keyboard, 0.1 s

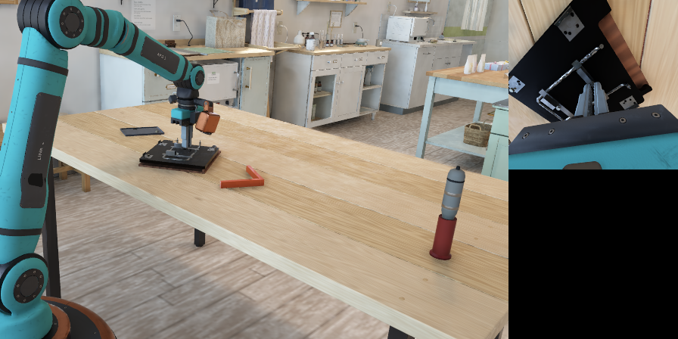R -192 490 1659, 0 100 1, 55 0 83, 6. Base. Camera 1297, 2 32 95, 100 -7 0

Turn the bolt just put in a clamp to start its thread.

> x2
